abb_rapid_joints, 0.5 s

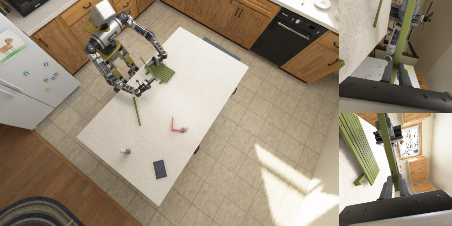R joints 43 15 -18 58 111 -74 -172, 585 -65 168, 17 99 0, 0 0 100, 17. L joints 44 24 -43 70 133 -79 5, 465 18 167, -26 -97 1, 1 0 100, 17. Torso joints 352. Base. Camera 1067 -610 1364, -13 27 -95, 84 54 4
T_ROB_R: MoveAbsJ [43.5,15.4,-18.3,57.8,111.3,-73.6,-172.4], vmax, fine, tool0;
T_ROB_R: g_MoveTo 16.5;
T_ROB_L: MoveAbsJ [44.5,24.5,-42.9,70.2,133.3,-78.7,4.8], vmax, fine, tool0;
T_ROB_L: g_MoveTo 17.0;
Set_torso [352.5];
Set_base [0.0,0.0,0.0];

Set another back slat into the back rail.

T_ROB_R: MoveAbsJ [43.5,15.4,-18.3,58.0,111.3,-73.5,-172.1], vmax, fine, tool0;
T_ROB_R: g_MoveTo 43.5;
T_ROB_L: g_MoveTo 0.0;
